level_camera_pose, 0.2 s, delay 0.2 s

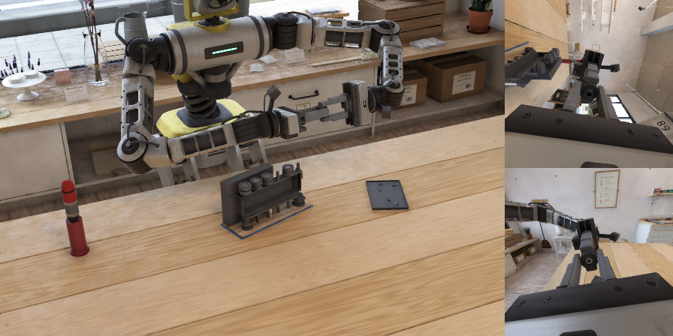R 144 730 1642, 89 0 45, 44 -20 -87, 29. L 157 731 1648, -89 0 -45, -9 -98 17, 29. Base. Camera 1752, -2 47 88, 100 4 0
R536682660589500545544480413029 L539683662411500455491402517029 B500500500

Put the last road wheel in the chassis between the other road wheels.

R536682661589500545544480413000 L539683662411500455491402517048
